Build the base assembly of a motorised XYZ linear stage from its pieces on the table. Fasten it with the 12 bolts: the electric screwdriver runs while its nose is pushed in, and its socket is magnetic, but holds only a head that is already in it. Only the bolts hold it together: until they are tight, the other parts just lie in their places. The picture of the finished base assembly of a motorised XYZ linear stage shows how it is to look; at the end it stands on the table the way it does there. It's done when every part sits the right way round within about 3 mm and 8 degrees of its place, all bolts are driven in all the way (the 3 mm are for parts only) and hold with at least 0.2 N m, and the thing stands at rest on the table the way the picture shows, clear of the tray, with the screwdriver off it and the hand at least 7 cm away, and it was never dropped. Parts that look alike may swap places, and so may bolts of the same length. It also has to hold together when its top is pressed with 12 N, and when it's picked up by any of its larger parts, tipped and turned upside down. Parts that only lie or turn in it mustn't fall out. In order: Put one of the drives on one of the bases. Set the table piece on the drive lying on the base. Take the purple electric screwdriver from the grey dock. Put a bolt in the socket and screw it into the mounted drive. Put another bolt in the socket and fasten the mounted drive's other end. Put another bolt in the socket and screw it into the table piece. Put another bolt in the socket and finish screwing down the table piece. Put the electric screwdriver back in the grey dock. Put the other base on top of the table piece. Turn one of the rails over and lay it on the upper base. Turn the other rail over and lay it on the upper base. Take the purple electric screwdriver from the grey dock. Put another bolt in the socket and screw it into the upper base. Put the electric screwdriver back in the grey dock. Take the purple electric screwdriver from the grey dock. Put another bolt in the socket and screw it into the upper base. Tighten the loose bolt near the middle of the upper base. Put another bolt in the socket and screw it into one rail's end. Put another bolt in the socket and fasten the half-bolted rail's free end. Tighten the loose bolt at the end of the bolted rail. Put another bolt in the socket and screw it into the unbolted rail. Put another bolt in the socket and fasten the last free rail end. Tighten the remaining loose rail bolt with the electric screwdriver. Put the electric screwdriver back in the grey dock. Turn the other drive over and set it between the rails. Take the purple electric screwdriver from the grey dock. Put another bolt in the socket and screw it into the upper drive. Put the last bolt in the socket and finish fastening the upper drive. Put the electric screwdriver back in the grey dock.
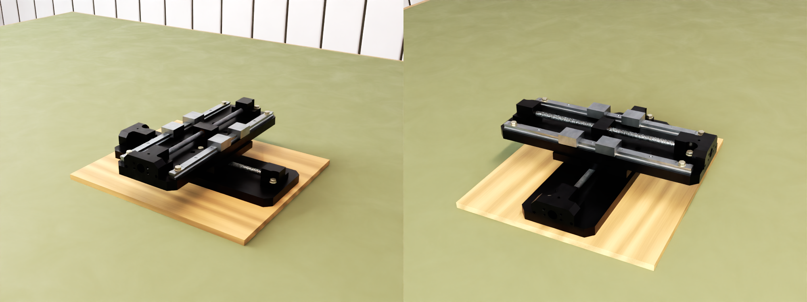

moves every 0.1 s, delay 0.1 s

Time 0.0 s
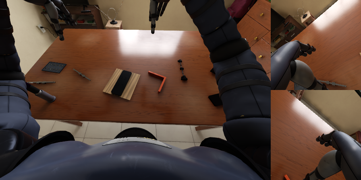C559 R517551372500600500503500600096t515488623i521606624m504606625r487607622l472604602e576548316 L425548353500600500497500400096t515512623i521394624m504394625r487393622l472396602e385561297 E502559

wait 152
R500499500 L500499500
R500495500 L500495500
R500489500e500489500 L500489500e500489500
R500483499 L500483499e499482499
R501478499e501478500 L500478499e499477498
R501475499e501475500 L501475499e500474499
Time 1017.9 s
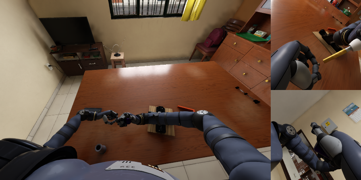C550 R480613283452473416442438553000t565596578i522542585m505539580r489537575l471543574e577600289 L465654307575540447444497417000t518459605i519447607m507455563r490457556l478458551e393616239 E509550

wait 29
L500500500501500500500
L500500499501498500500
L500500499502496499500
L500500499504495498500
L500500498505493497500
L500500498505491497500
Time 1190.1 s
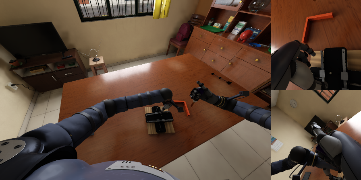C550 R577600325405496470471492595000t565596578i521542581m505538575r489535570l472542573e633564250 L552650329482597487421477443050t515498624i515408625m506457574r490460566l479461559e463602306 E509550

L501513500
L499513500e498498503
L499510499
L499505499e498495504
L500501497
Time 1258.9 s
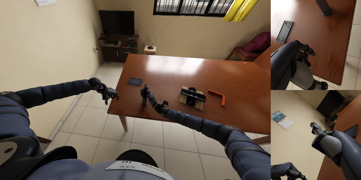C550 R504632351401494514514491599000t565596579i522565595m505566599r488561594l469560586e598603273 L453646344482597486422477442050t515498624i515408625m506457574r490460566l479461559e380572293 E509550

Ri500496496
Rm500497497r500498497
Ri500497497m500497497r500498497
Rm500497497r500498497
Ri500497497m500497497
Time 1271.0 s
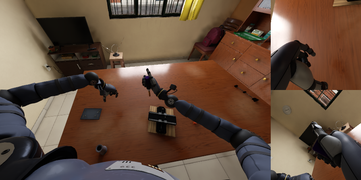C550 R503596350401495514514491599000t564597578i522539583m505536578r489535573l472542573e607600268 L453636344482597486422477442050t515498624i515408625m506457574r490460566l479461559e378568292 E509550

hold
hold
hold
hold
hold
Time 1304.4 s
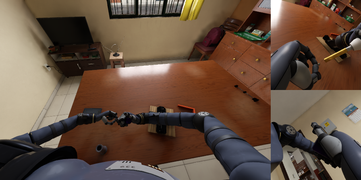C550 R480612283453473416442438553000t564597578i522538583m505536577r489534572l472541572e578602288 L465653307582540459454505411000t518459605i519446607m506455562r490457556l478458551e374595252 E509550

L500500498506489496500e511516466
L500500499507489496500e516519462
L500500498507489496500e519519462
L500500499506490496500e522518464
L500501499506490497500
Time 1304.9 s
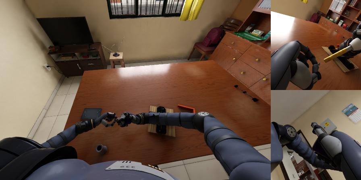C550 R480612283453473416442438553000t564597578i522538583m505536577r489534572l472541572e577602288 L465653307591538482473519406000t518459605i519446607m506455562r490457556l478458551e381604234 E509550

L501501499506490497500e525516469
L501500499506490496500
L500500499506490496500e530515472
L500500499505491497500
L500500499505492497500
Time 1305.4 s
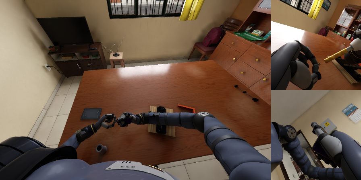C550 R480612283453473416442438553000t564597578i522538583m505536577r489534572l472541572e577602288 L465653308594533503492531405000t518459605i519446607m506455562r490457556l478458551e395612218 E509550

L500500499505492497500
L500500499504493498500
L500500499503494498500
L500500500503495498500
L501500500502496499500
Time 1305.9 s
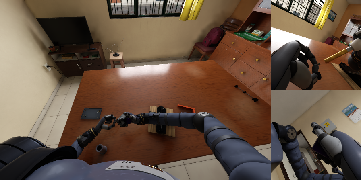C550 R480612283453473416442438553000t564597578i522538583m505536577r489534572l472541572e577602288 L465653308594528517506538408000t518459605i519446607m506455562r490457556l478458551e406616209 E509550

hold
hold
hold
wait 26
L502499500502502498500
L505498500504504496500
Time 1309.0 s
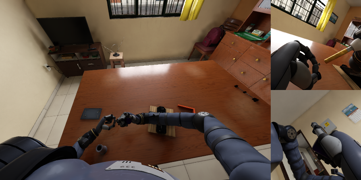C550 R480612283453473416442438553000t564597578i522538583m505536577r489534572l472541572e577602288 L465653308594528520508539408000t518459605i519446607m506455562r490457556l478458551e409617208 E509550

L505498500505505495500
L504497499505505494500e510508507
L502497499504504494500
L501497499503503495500e510507505
L501498499502503496500
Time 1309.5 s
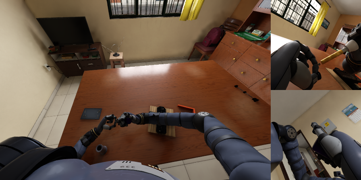C550 R480612283453473416442438553000t564597578i522538583m505536577r489534572l472541572e577602288 L468651307597517514505546411000t518459605i519447607m506455562r490457556l478458551e413620211 E509550

Lt501496499
L502499500501501499500
L502498499
hold
Li501505496
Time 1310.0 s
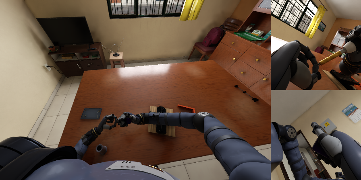C550 R480612283453473416442438553000t564597578i522538583m505536577r489534572l472541572e577602288 L468650307598513512504548412000t518459606i519446607m506455562r490457556l478458551e415622213 E509550

L501499500t501497499m500500501
L501499501
Lt501498499i501504497r500500501
L501500500i501503498m500501502r500500502l500501501
L501500500499499501500m500501503l501501502
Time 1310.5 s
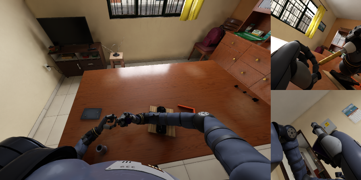C550 R480612283453473416442438553000t564597578i522538583m505536577r489534572l472541572e578602288 L468650307598513512504548412000t518459606i519446607m506455563r490457556l478458551e415622213 E509550

L500499499498498503500r500501502
L500499499497497505500m500500502
Rr500501495l500500498 L499499499497496506500t500497498i500504497
L499499499497496505500t500496498i500505497m500500499r500499499
L499499499497496505500t500495498i501505497m500499498l500500499
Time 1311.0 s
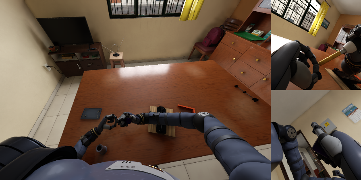C550 R480612283453473416442438553000t564597578i522538582m505536577r489534572l472541572e577602288 L468650307597520515505544411000t519459606i519447607m506456566r490458559l479459553e414620209 E509550

Rm500501493 L499499499497498504500r500499498l500499499
L500500500498501503500t500495497m500499498l500499499
L500500500498504502500r500499498l500499499
Ri500500493 L500500501497505502500
L500500501496506502500m500500499
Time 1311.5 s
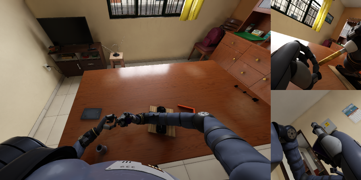C550 R480612283453473416442438553000t564598578i522538582m505535577r489534572l472541572e577602288 L468650307595526516504541409000t519459606i519447607m506455564r490457557l479458552e410617208 E509550

Rl500500498 L500499500495508503500
L500499500495509504500
L500499500495509503500
L500500501494509503500t500494497i500503499
Ri500500493r500501495l500500498 L500500501494509504500
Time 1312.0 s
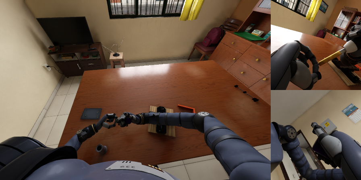C550 R480612283453473416442438553000t564598578i521538582m505535576r489534572l472541572e578602288 L468650307595532499488532406000t518459605i520448606m507455563r490457556l478458551e399614216 E509550

L500500501495509504500
L500499501495509503500i501504498
Rl500500498 L500499501495509503500
L500499501495509504500
L500500501495509504500
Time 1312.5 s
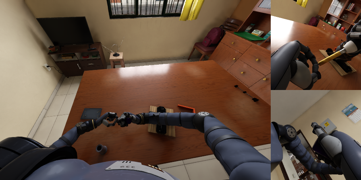C550 R480612283452473416442438553000t563598578i521538582m505535576r489534572l472540572e578602288 L468650306591536481472522407000t518458606i519448606m507455563r490457556l478458551e389610227 E509550

Rm500501493 L500500501495509504500
L500500499502497499500
Rr499501495l500500498 L500499499
Ri500500493
L501499500500500500500
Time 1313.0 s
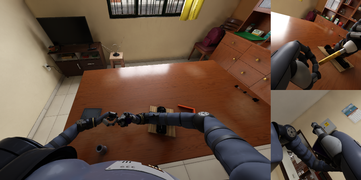C550 R480612283452473416442438553000t563598578i521537582m505535576r489534571l472540572e578602288 L468650306589538475466518408000t518458606i520448607m507455563r490457556l478458551e387609230 E509550

Rr500501495
hold
hold
Rr500501495 L498502500
L496506502
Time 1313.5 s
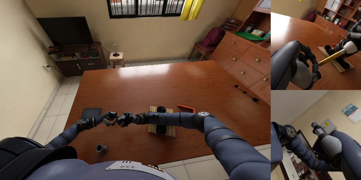C550 R480612283452473416442439553000t563598578i521537581m505535576r489533571l472540572e578602288 L468650306589538475466518408000t518458606i520448607m507455563r490457556l478458551e387609230 E509550

L496508503
R500500500501500500500 L496508503
L497505502
hold
R500499500
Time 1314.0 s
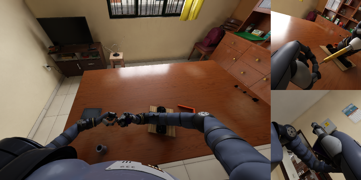C550 R480612283453473416442438553000t563598578i521537581m505535576r489533571l472540572e578602288 L466653308589538475466518408000t518458606i520448607m507455563r490457556l478458551e388611231 E509550

hold
hold
hold
L500500499
hold
L500500500
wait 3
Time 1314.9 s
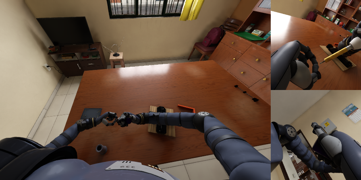C550 R480612283453473416442438553000t563598578i521537581m505535576r489533571l472540572e577602288 L466654308589538475466518408000t518458606i520448607m507455563r490457556l478458551e388611231 E509550

hold
hold
hold
hold
hold
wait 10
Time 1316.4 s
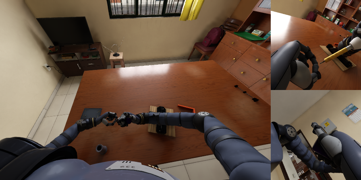C550 R480612283453473416442438553000t563598578i521537581m505535576r489533571l472540572e577602288 L466654308589538475466518408000t518458606i520448607m507455563r490457556l478458551e388611231 E509550

hold
hold
hold
hold
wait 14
R506494498500500499500 L502497503500500501500
